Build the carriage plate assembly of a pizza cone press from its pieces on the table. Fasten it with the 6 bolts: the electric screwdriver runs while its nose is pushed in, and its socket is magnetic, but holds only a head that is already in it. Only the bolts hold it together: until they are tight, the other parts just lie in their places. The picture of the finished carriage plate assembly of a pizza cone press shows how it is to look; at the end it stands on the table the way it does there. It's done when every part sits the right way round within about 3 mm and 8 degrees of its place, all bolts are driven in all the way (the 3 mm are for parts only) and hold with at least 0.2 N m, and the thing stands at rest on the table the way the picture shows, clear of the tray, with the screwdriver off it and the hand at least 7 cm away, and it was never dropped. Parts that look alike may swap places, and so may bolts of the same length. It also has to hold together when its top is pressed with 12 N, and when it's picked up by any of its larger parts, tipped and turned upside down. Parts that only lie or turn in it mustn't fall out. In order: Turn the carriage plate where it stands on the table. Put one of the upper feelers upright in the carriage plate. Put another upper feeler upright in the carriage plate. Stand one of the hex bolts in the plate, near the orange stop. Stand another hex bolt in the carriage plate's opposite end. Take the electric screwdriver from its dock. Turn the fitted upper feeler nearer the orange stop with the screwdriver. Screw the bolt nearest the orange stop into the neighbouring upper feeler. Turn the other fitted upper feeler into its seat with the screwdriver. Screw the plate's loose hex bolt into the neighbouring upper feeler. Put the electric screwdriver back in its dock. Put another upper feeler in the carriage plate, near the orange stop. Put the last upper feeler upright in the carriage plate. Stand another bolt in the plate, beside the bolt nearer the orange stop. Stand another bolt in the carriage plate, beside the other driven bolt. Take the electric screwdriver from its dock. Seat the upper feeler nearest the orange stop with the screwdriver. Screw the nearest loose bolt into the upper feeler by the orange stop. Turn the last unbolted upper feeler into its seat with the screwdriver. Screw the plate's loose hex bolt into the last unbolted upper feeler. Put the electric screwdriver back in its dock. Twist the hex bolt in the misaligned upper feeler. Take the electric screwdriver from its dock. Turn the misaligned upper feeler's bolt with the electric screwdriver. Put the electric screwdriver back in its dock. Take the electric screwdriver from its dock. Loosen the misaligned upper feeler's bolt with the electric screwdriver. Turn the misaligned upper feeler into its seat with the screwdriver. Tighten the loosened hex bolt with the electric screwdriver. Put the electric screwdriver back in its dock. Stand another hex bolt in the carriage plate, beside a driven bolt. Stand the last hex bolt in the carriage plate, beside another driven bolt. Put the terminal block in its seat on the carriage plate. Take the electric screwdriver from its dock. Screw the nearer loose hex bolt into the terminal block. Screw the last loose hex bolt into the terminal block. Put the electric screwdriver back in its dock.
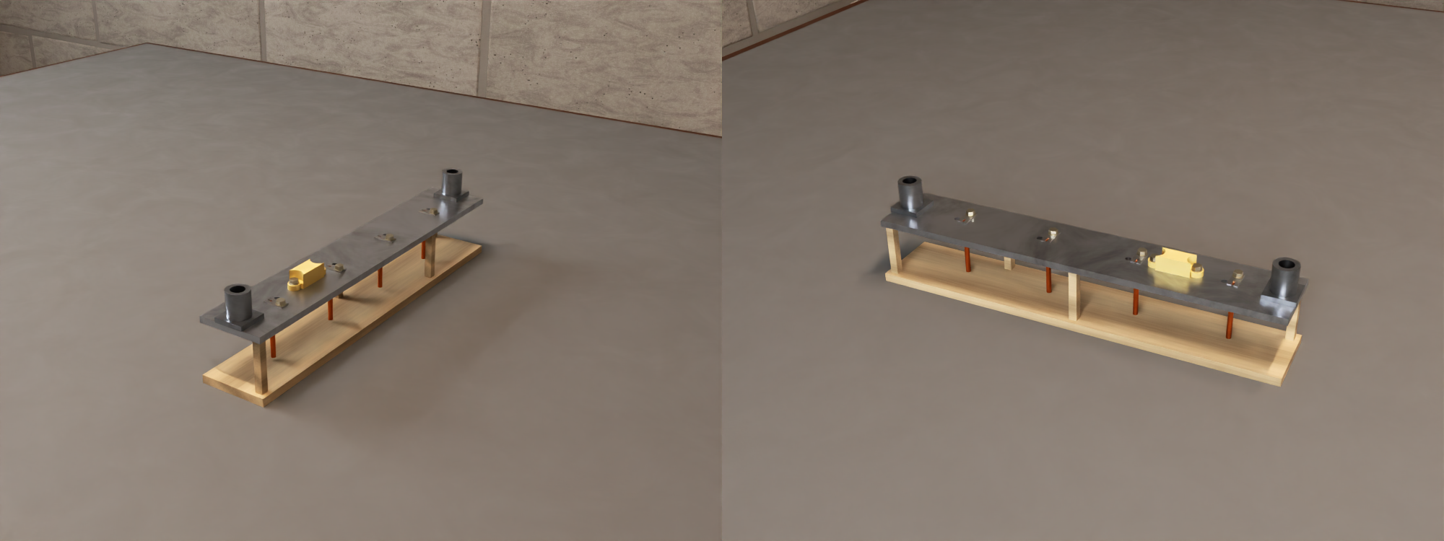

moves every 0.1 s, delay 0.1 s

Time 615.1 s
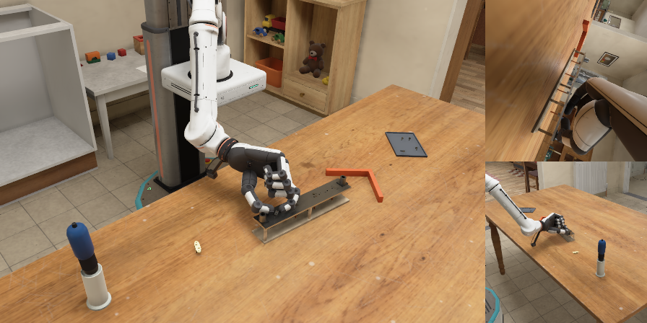C534 R523665445520531407598499521002t524549655i526584657m509562595r486558585l469558577e473562561

Rm500500503r500501505l501498504
Rt500501500m500500503r500500503l501498504
Rm500500503r500500503
hold
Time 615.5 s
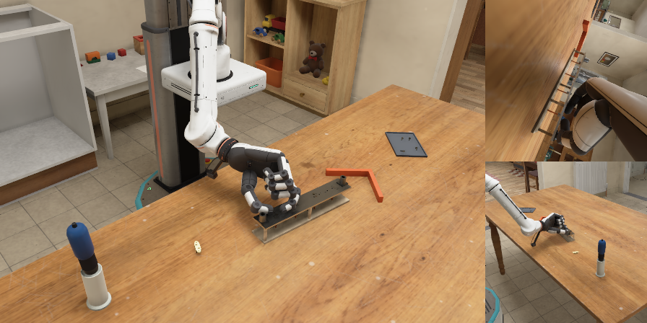C534 R523665445520531407598499521004t524548655i526585657m509562602r486557592l470555583e473562561

hold
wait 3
R499498502
R499498505
R499497507
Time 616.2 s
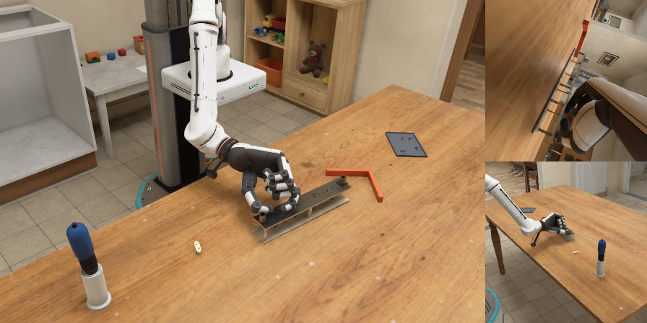C534 R523665445520531407598499521003t524549655i526585657m509562605r486557594l469555584e473562561

R498497509t500501500i500498500
R497494510t500502499i500497499m500500499r500500499
R497491511t500503498i500496498m500500496r500500496l501501497
R498491509t500504498i500496498m500499495l501501496
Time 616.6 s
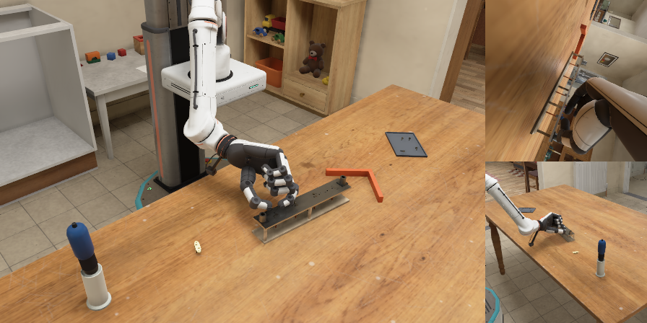C534 R522664448520531407598499521002t524550655i526583657m509562605r486557594l469555584e473560563

R499492507m500500495r500500496
R500495505t500499501i500502501m499500504r500500503l500499503
Rt500498502m499500503r500500503l500500503
Rm500500503r500500503
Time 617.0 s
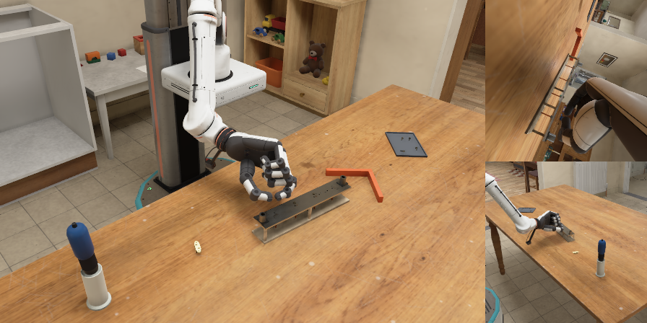C534 R522661451520531407598499521000t524553653i526580655m509561601r486557590l470556581e473556566

Rm500501502r500500501l500500501
Rr500500501
hold
hold
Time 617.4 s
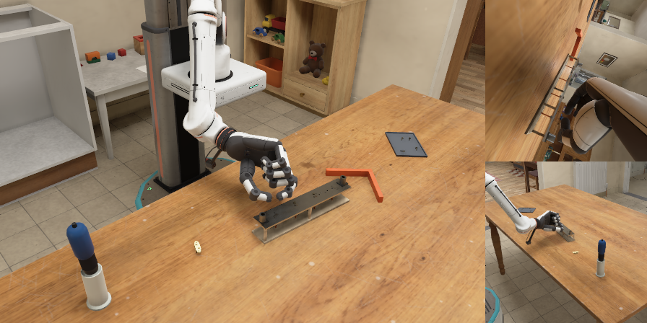C534 R522661451520531407598499521000t524551655i526583656m509562605r486557593l469555584e473556566

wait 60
B505503500
B517510500
B530519500
B539524501
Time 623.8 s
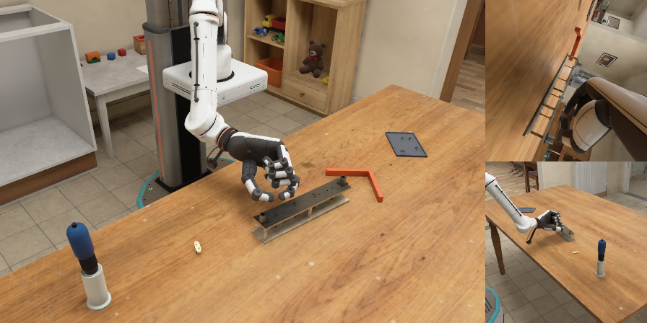C534 R523661451520531407598498521000t524551655i526583656m509562605r486557594l469555584e476556565

B539524501
B532519500
B519511500
hold
